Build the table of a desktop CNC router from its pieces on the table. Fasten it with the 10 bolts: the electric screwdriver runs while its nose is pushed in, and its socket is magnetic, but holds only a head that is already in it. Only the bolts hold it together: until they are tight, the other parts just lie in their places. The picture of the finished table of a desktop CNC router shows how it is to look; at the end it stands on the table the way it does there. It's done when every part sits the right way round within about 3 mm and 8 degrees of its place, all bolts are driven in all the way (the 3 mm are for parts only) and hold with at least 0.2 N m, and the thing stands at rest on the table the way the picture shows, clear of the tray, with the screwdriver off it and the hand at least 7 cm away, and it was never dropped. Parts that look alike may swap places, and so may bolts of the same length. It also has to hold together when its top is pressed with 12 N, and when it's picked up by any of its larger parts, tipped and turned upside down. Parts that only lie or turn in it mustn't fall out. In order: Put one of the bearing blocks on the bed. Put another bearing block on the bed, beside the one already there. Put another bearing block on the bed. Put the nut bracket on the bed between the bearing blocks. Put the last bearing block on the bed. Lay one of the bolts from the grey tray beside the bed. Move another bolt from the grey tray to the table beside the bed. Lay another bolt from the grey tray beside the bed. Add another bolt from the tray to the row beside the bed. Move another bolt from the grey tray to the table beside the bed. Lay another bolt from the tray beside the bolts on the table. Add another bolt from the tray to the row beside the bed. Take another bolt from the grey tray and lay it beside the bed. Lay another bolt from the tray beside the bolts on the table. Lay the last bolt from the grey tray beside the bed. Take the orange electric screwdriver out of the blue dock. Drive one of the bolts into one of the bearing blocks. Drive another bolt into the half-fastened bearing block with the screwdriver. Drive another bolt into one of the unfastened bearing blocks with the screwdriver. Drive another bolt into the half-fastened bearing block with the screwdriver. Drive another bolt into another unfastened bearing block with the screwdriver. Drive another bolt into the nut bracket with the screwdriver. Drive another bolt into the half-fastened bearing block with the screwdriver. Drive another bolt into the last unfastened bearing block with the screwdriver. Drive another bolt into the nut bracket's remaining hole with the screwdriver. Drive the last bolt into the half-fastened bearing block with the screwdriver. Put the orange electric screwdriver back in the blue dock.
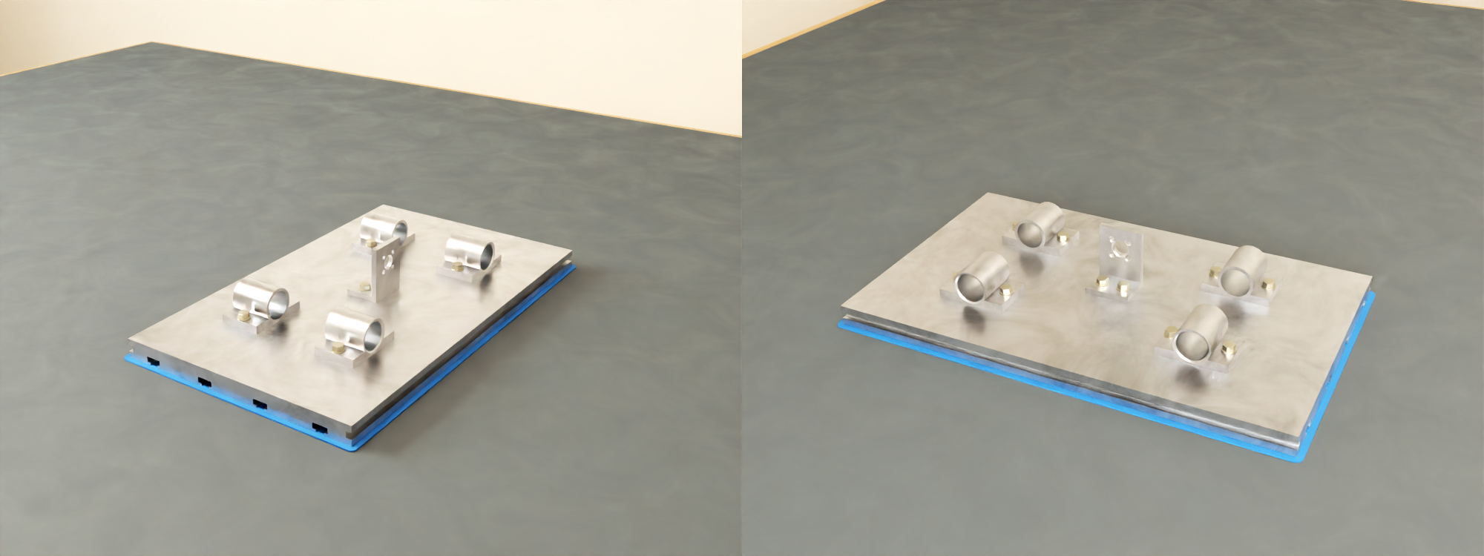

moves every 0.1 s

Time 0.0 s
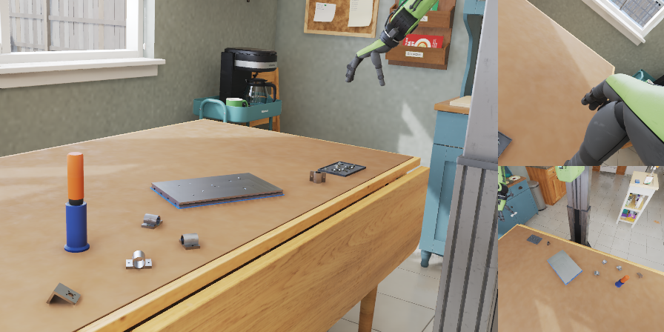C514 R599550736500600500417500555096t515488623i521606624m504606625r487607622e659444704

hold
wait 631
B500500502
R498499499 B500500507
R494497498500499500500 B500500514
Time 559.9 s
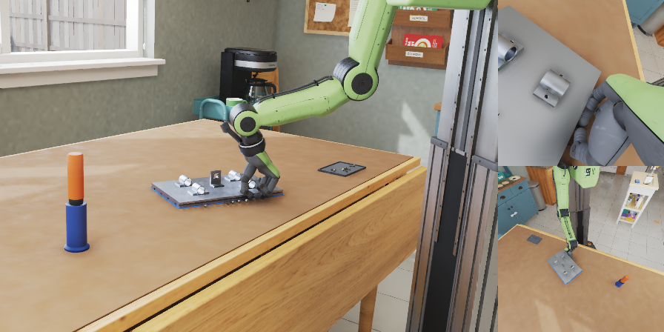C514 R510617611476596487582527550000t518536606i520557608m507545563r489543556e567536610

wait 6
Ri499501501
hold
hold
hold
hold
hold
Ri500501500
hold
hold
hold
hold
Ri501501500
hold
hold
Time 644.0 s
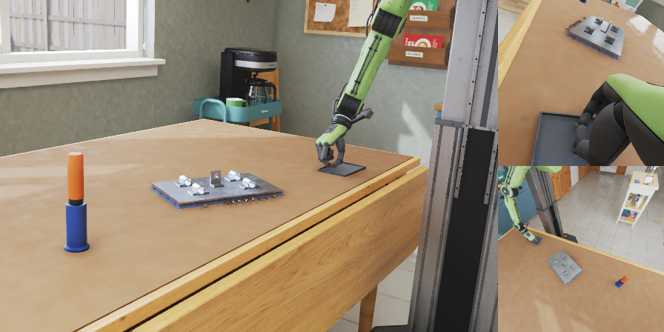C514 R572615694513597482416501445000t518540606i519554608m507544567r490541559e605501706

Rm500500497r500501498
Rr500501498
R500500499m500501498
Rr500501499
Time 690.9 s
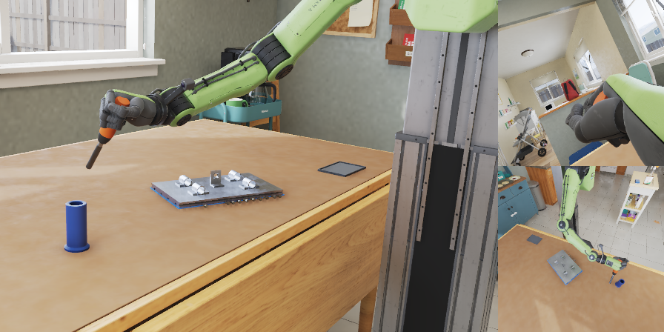C514 R443555521501532405411457484000t535564602i520538568m505537567r491534561e517526611

R518504510506494509500
R519504509506494508500
R519504508506494508500
R519503508506493509500m500509490
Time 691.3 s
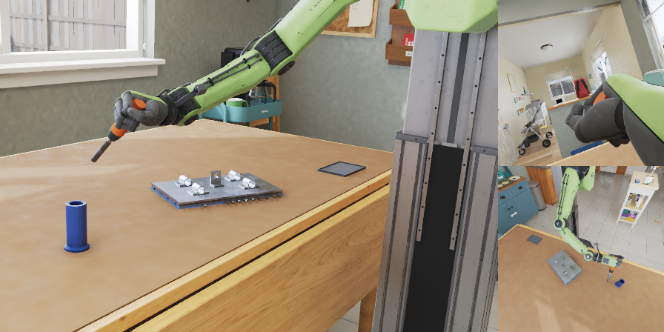C514 R450557525505540408419448473000t535564602i520538568m505537567r491534561e518524617

R519503509506493509500
R519503509506493508500
R518504510505494508500r500508493
R518504510505493508500
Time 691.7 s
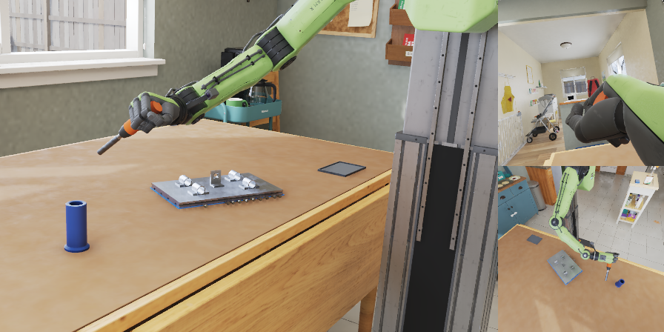C514 R458560529508547412429441461000t535564602i520538568m505537567r491534561e520522622

R518503510505493508500
R519502509504493508500
R519503508504493507500
R519503508504494507500
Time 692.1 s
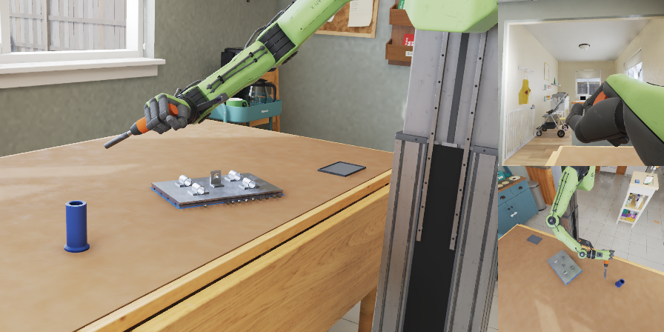C514 R466562534511553416440436452000t535564602i520538568m505537567r491535562e520519627

R519502508504493507500
R519501508503493507500r499507492
R519501508503493507500
R519501508503493507500
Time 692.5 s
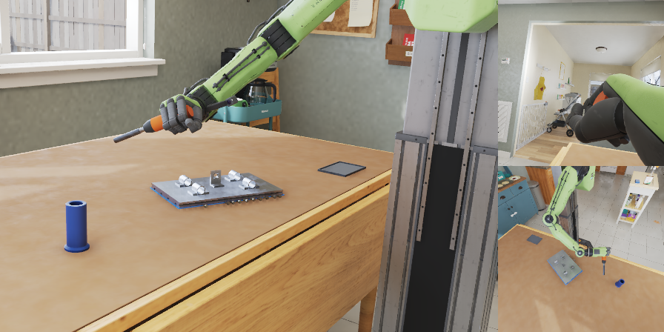C514 R474563537514558419453432444000t535564602i520538568m505537567r490535562e521515632

R519501509503493507500
R520500509502493507500m500510491
R519500509502493506500r500507492
R518500508502493506500
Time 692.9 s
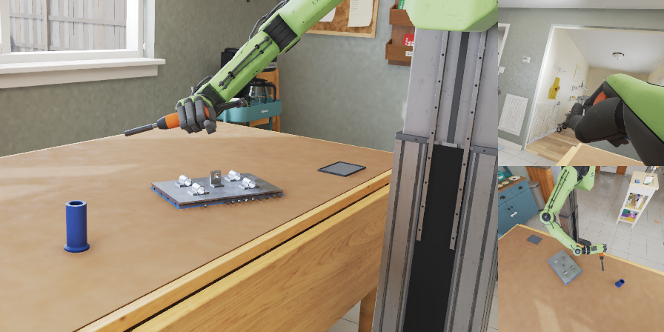C514 R481564541515560422464430439000t535564602i520538568m505537567r490534562e522511635

R518500508502492506500
R518500509501492506500
R518500508501493506500i502509489
R518499508501493506500
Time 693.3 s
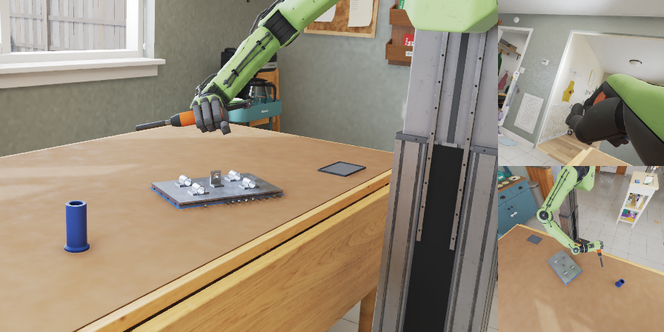C514 R488564545518563424477428434000t535564602i520538568m505537567r490534562e521508639

R519498508501493505500
R520498508501493505500
R519499509500493505500
R519498509500493505500
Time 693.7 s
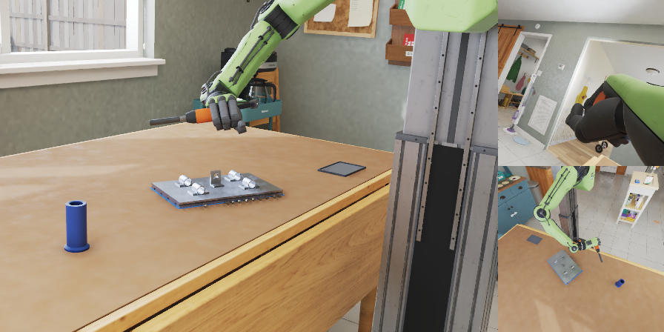C514 R497564549521565427491427432000t535564602i520538568m505537567r490534562e521504641

R519498509500493505500m501509491
R519497509499493504500
R519497508499493504500
R519497508499493504500
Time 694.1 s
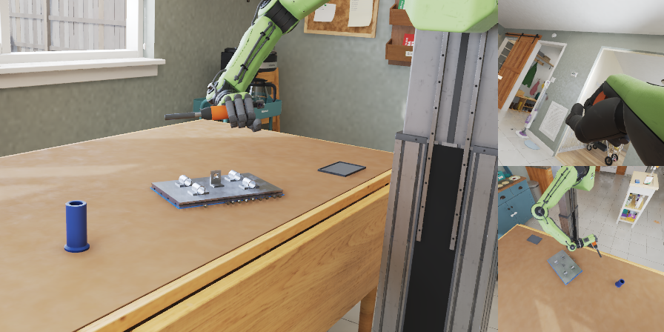C514 R505563554525565428502426433000t535564602i520538568m506537567r490534562e521500643

R519496509499493504500
R519496509499493504500i501509489m500509490
R519496509498494504500
R518496509498494503500
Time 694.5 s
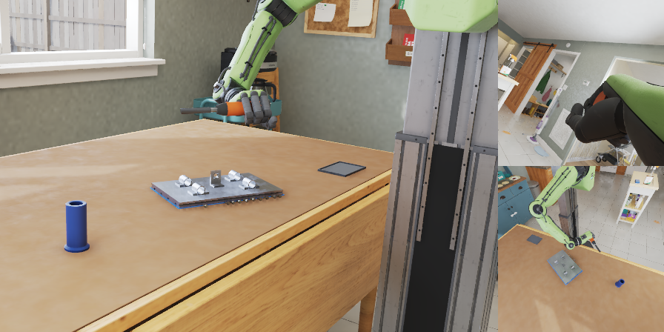C514 R514562558528564429512424436000t535564602i520538568m506537567r490534561e520496645

R517495509498494503500
R515495507499494503500r500507492
R509497503
R503499501500499501500
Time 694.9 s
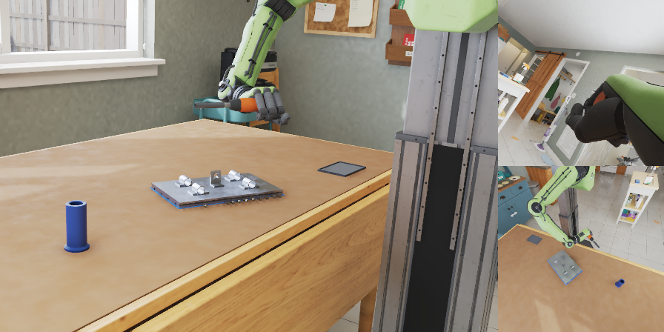C514 R520560561532564430519423439000t535564602i520538568m506537567r491534561e519493646

hold
hold
hold
B499500500
B491500500
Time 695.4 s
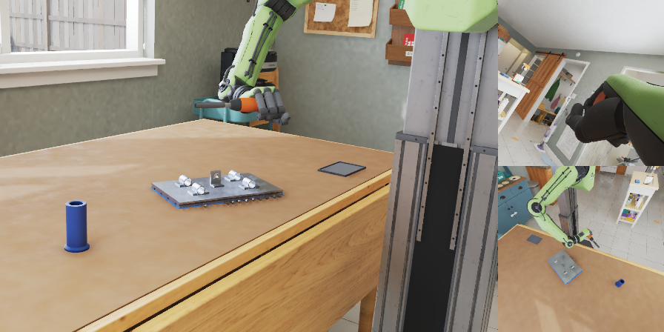C514 R520560561532563429519423439000t535564602i520538568m506537567r491534561e520493646

B478500500
B464500500
B452500500
B443500500
